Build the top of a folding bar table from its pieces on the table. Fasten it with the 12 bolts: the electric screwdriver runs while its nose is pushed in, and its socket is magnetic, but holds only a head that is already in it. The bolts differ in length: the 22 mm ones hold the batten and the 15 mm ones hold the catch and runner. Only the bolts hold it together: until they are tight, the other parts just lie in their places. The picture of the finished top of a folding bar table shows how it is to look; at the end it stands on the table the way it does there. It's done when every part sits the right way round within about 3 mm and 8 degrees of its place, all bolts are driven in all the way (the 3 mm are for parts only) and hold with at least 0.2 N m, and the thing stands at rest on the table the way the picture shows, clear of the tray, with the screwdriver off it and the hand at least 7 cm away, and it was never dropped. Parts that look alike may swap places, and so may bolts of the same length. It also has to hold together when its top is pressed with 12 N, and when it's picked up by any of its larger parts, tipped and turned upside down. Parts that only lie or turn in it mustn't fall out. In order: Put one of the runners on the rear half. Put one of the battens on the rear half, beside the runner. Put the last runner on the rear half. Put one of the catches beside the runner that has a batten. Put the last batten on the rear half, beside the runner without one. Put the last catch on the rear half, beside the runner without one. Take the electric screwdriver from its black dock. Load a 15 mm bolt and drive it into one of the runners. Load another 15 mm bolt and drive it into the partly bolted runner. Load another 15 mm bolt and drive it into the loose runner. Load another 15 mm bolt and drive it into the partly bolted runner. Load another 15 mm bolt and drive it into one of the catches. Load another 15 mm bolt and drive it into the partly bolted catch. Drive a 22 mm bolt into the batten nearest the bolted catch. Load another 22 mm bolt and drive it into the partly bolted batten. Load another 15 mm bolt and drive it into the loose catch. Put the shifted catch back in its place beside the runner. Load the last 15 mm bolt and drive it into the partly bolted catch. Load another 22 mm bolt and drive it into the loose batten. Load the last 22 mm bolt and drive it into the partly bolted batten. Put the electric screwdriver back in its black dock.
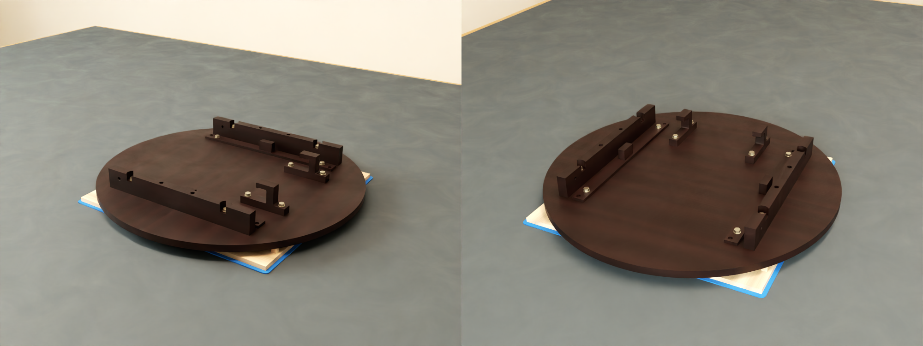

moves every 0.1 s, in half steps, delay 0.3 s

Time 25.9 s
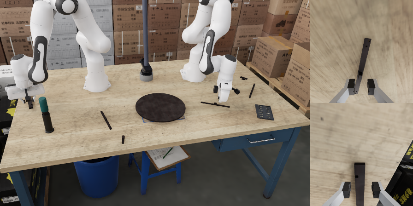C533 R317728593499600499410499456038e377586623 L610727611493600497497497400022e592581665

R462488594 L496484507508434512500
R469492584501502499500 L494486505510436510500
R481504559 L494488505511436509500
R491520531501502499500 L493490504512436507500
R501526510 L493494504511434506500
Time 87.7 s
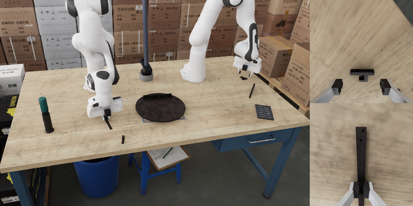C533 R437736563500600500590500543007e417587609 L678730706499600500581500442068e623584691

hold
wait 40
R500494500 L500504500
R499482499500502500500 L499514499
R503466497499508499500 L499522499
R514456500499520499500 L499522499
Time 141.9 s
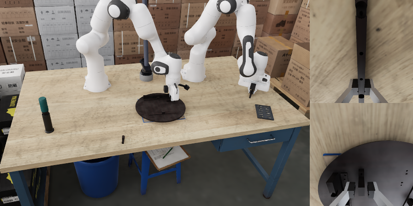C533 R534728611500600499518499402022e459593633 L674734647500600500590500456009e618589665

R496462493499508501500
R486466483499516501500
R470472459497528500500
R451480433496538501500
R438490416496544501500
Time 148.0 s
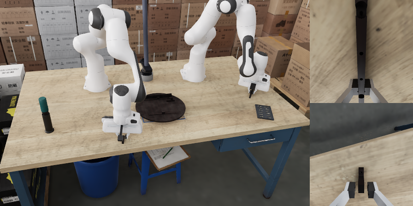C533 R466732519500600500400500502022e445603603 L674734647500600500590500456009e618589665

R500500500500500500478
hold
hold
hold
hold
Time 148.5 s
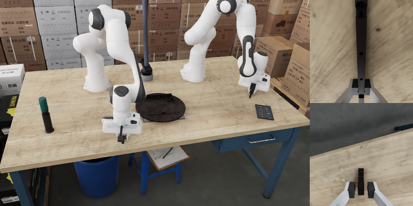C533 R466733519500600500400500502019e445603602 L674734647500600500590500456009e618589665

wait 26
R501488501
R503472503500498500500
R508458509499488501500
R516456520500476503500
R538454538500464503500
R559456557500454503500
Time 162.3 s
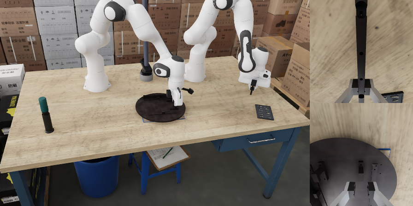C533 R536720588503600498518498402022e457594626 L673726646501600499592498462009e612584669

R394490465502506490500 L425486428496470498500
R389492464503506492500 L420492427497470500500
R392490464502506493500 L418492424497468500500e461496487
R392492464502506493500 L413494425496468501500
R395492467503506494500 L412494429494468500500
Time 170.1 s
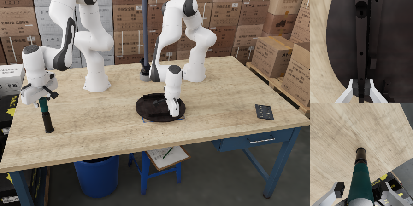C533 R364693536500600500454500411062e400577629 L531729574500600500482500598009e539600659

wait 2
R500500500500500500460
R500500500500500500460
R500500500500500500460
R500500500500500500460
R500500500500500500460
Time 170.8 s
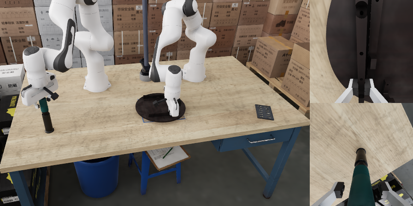C533 R364694536500600500454499411062e400577628 L531729574500600501482500598009e538600659

R500500500500500500490
R500500500500500500490
R500500500500500500490
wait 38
L500504500500500500514
L500504500500500500513
hold
hold
hold
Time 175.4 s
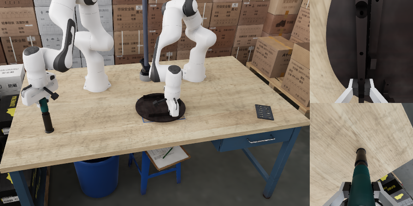C533 R364694536500600500454500411037e400577628 L531729574500600500482500598009e538600659

L500486500
L500470500
L507452499499514501500
L518444499499532501500
L548446499500548500500
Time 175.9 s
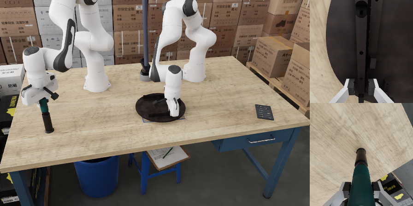C533 R364694536500600500454500411037e400577628 L531728574500600500481500598022e538600659

L575458504500560500488
L597472507500564500500
L603484508499566501500
L606496511500566500500
L609502513499566499500e545486496
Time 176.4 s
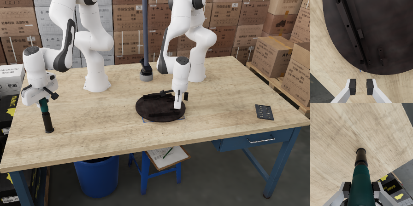C533 R364694536500600500454500411037e400577628 L540717574500600500514500599018e549590663

L610502515499566499500
L611502516499566499500
L611498516499566499500
L610498518500566500500
L608498516500566500500
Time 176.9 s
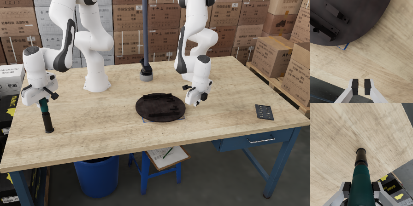C533 R364694536500600500454500411037e400577628 L571715577499600498573502568010e563585662

L604498515499566499500
L601496515499566499500
L601496517499566499500
L601500517499566499500
L600502516499566499500
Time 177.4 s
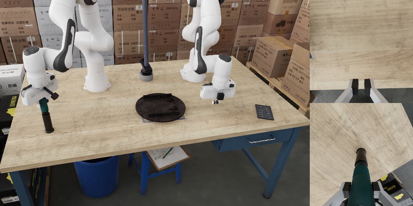C533 R364694536500600500454500411037e400577628 L599714581499600498599502513010e576583662

L601502517500566497500
L601498520500564497500e531506495
L603498519499564499500
L606500516499566499500
L604500515499566499500
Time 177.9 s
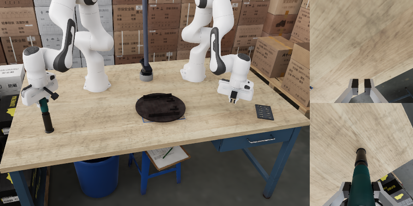C533 R364694536500600500454500411037e400577628 L625714586499600498588500452010e587583661

L598500517501566499500
L600500519501566499500
L601504520499566499500
L600516519499566499500
L593530517500566497500
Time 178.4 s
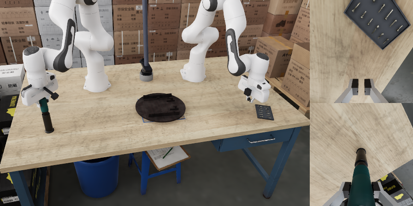C533 R364694536500600500454500411037e400577628 L652714590499600499544500410010e597585659

L567540514501554499500e540532476
L539540510500540500500
L514532503499526499500
L506522503499514499500
L500510500
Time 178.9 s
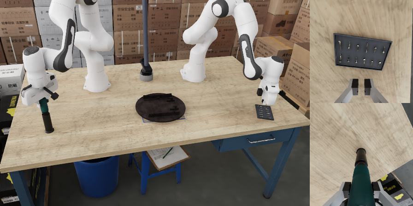C533 R364694536500600500454500411037e400577628 L673720595500600500493500400010e610592655

L499504501500502500500
hold
hold
hold
hold
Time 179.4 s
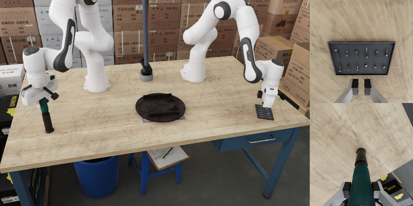C533 R364694536500600500454500411037e400577628 L675725595500600500479500402010e613595653

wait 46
L497502494
L491510487500498500500
L481516477500496500500
L474520464500496500500
L476520460500496500500
L485524473
L496526490
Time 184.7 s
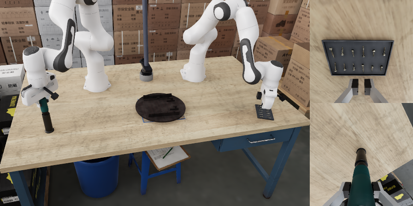C533 R364694536500600500454500411037e400577628 L673726593500600500481500402010e612596651

L499522499
L500512500
L501504501
hold
hold
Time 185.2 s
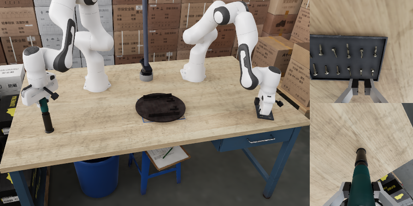C533 R364694536500600500454500411037e400577628 L670732587500600500483500402010e613601647

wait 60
L500506500
L500512500500504500500
L500514500
L500512500
L500508500
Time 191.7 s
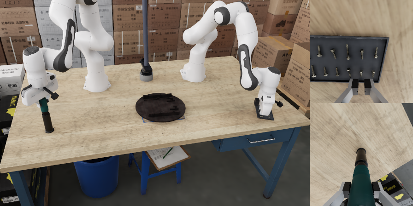C533 R364694536500600500454500411037e400577628 L670733587500600500483500402010e613601646

L500506500
L500504500
hold
hold
L500502500
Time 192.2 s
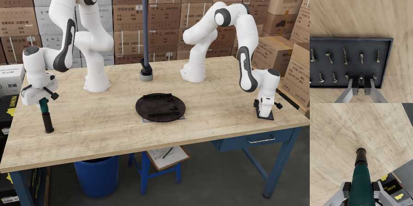C533 R364694536500600500454500411037e400577628 L670736587500600500481500402010e614603645

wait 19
L500500500
L500498500
hold
hold
hold
hold
hold
hold
hold
hold
hold
hold
hold
hold
hold
hold
hold
hold
L500500500500500500490
hold
hold
hold
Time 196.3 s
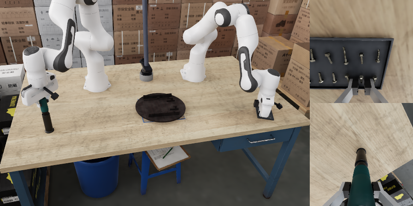C533 R364694536500600500454500411037e400577628 L670736587500600500481500402010e614603645

hold
hold
hold
hold
hold
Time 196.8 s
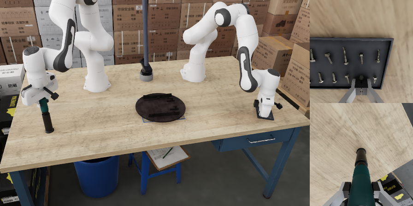C533 R364694536500600500454500411037e400577628 L670736587500600500481500402001e614603645

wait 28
R500496500 L500498500
R500482500 L500484500500498500500
R501460501 L497466500500494503500
R501428501 L484448498500480514500
R501404501 L472440499502464526500e488466528
R500392500 L455444504506452533500
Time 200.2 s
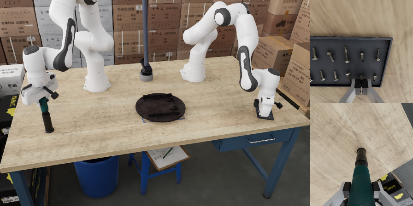C533 R364692536500600500454500411037e400577629 L670734587499600500482500402002e614602646

R500394500 L439456508509446536500
R509408497503500500500 L430468510510444534500
R523426495506500500500 L427474510512444536500
R558454492510500499500 L423480509514444536500
R587472490511502500500 L423484509519444535500
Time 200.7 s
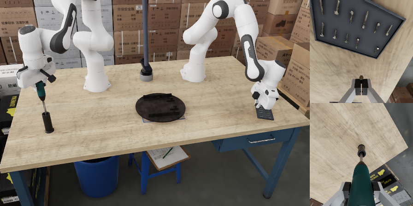C533 R365668537500600500454499411037e403574641 L659721589476597499520504402002e611594653

R606488491511500500500 L423488509520446533500
R608494495508500500500 L427490510522446532500
R610498498507500499500 L429490509524448532500
R610500501509500497500 L430490508527448532500
R612500502509500497500 L432492506530450532500
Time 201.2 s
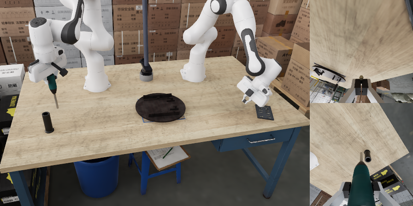C533 R384659535500600508454507412037e406573644 L640717591451587493561529426002e608589657

R609500505507500499500 L436490505531450534500
R610498509506500500500 L438490504533452532500
R611496514506500500500 L439490505533452532500
R613496518504500499500 L438492506536454532500
R611498522504500499500 L439492508537456534500
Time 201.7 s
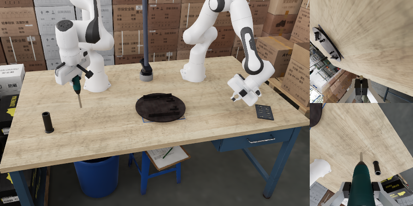C533 R410659535501599514453512413037e409573643 L624715593434574487573559466002e606587660

R608496525504500499500 L439492505539458532500
R605494525504500499500 L439494502539460532500
R604492523 L441494501540462534500
R603494522503500500500 L443492498541464535500
R604492523 L446488498543464534500
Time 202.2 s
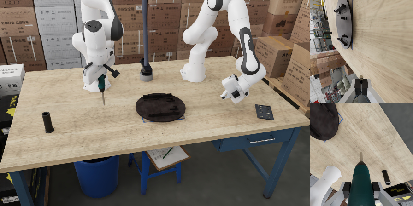C533 R442659541500598518453516414037e413573643 L606712594421557478552582524002e604586661

R604492526 L446488501544466535500
R605490527 L445488502544468535500
R605490527 L445488502544470538500
R604490529 L445486502544472538500
R599488530 L445486505545474537500
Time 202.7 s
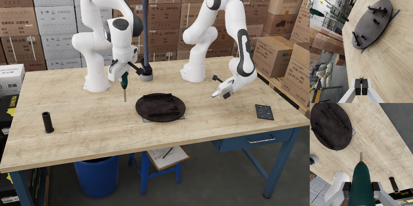C533 R469657547500598520452517414037e417574641 L591710594414541470511573567002e602585661

R595488534 L446484507547476538500
R595490537497498497500 L450482505545478540500
R599492536 L456484503541482538500
R602490536496500498500 L465486500537484534500
R599488539 L479494501530488526500
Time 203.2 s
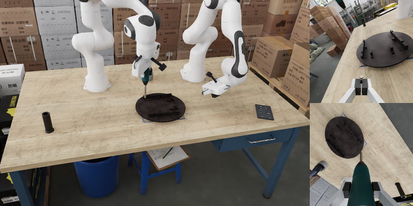C533 R493655554500598520452518414037e422575637 L578706595411527462475540588002e600585661

R599484544496498498500 L489496500519492518500
R598484546494498500500 L497500500510498510500
R599484547494498500500 L500500500503500503500
R599484547494500500500
R599482547493500498500
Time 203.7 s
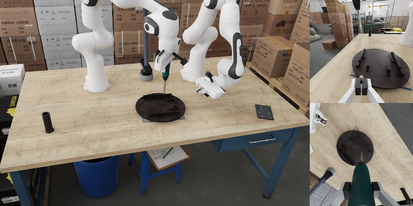C533 R521652566501599516453515413037e429578633 L570704595411515457457501590002e600585660

R597482551493498498500
R594482554493498498500
R592486557493498498500
R590488558490498498500
R584496561490498498500
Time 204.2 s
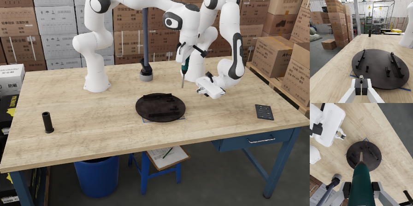C533 R547648579500599510453509412037e439583628 L570704595411515457457500590002e600585660

R573504558490500498500
R548516540492500500500
R525522523494498500500
R507518507
R500510503
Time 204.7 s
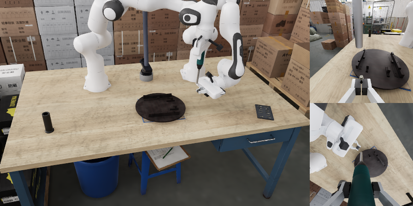C533 R567647592501600502454502411037e452591627 L570704595411515457457501590002e600585660

R500504500
hold
hold
hold
hold
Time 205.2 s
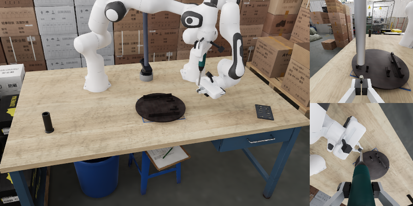C533 R570651595501600500455500411037e454592627 L570704595411515457457501590002e600585660

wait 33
R499506501
R500518503
R500526503
R500526500
R500520500
R499514499
R500508500 L500498500
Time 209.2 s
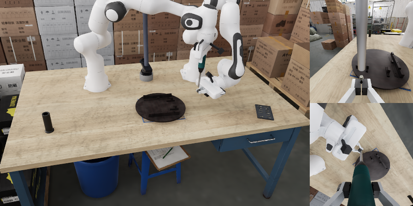C533 R570654596501600500454500411037e454592627 L570704595411515457457501590002e600585660

R500504497500504500500
R501502499500510500500
R499500501500518500500
R499500501500526500500
R501500501500534500500
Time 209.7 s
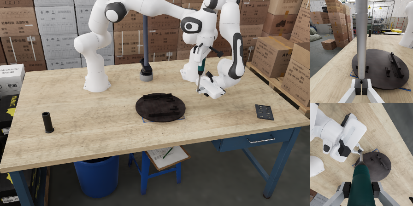C533 R570658595501600500454500411037e455592627 L570704595411515457457501590002e600585660

R504500502500542500500
R503500503500548500500
R500502500500552500500
R499500499501552499500
R500498500500550500500
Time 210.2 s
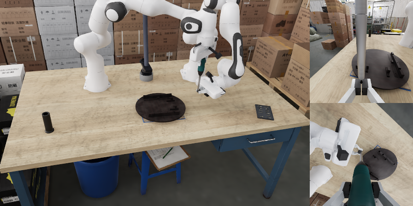C533 R570658596501600500432500427037e455592628 L570704595411515457457500590002e600585660

R500498500500550500500
R500498500500550500500
R501498499500552500500
R501500499500550500500
R501500499500550500500
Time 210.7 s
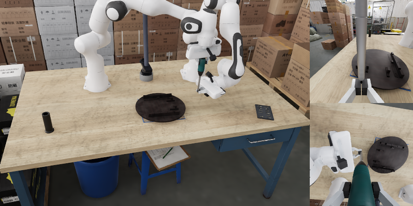C533 R570659596500600500406500467037e456592629 L570704595411515457457500590001e600585660

R499498499499550499500
R497498500499550499500
R499500501499532499500
R500502500500502500500
R500502500500488500500
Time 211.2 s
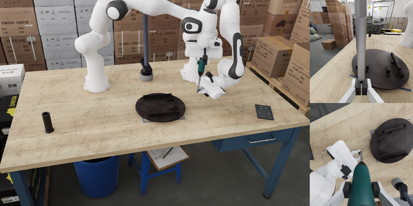C533 R570659595500600500401500514037e456592630 L570704595411515457457500590001e600585660

hold
hold
R500500500500504500500
R500500500500506500500
hold
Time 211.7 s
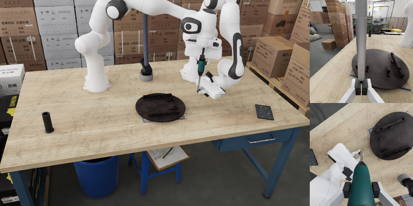C533 R570659596501600500403501523037e456592631 L570704595411515457457500590002e600585660

R500500500
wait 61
L500500500500500500514
L500500500500500500508
hold
hold
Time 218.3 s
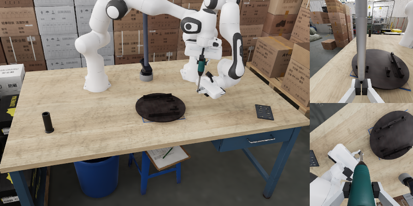C533 R570659596501600500403501525037e456592631 L570704595411515457457501590002e600585660

L506500503
L522498509500500497500
R496498501499498499500 L543500514503500489500
R487498507496490498500 L566502521507502472500
R473498517493478498500 L584508523513506458500
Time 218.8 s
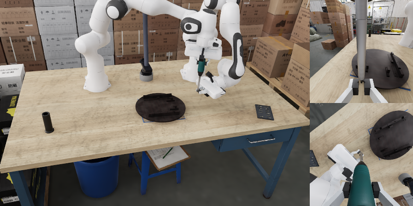C533 R570659596501600500403501525037e456592631 L571704596411515457457501590009e600585660

R452498531492466497500 L601512517513508449500
R434500540490454498500 L610520512513510447500
R422504543490446501500 L614522508515510445500
R421508544493442504500 L617524505513512447500
R422508546496440504500 L616524504512514448500
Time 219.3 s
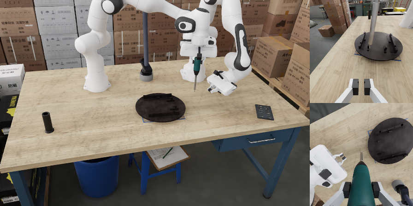C533 R563659600503600495400504506037e450586635 L592705601419545463462506592009e599580669

R428510549498438507500 L615524502512514448500
R433518546500438508500 L615524500510516449500
R444530539503440509500 L613524498510518452500
R449542531505440509500 L615520497510518455500
R458554526508442509500 L615520494510518458500
